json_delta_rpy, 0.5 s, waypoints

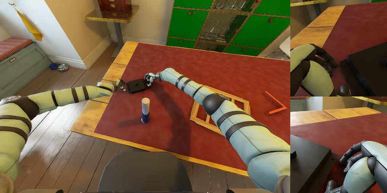R 648 -7 0, -18 56 -81, 95 31 0, 23, tips 14 15 91, 14 64 92, 5 36 62. L 604 134 6, 19 -56 -80, -95 -32 1, 23, tips 14 -15 90, 14 -64 91, 5 -37 62. Base. Head 0 46. Camera 168 0 543, 55 0 -84, 0 -100 0

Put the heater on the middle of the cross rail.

{"right": {"position": {"x": -2.2, "y": 6.1, "z": -6.9}, "rotation": {"roll": -0.1, "pitch": -0.1, "yaw": 0.0}, "grip": 0.29, "thumb": {"thumb_x": -0.1, "thumb_y": -0.2, "thumb_z": 0.0}, "index": {"index_x": -0.9, "index_y": 0.0, "index_z": -0.3}, "middle": {"middle_x": 0.0, "middle_y": 0.0, "middle_z": 0.1}}, "left": {"position": {"x": 1.6, "y": -5.9, "z": -7.0}, "thumb": {"thumb_x": -0.1, "thumb_y": -0.3, "thumb_z": 0.0}, "index": {"index_x": 0.0, "index_y": -0.1, "index_z": 0.0}, "middle": {"middle_x": 0.0, "middle_y": -0.1, "middle_z": -0.6}}, "base": {"forward": 0.0, "left": -0.1, "turn_left": 0.0}, "head": {"pan": -0.1, "tilt": 0.0}}
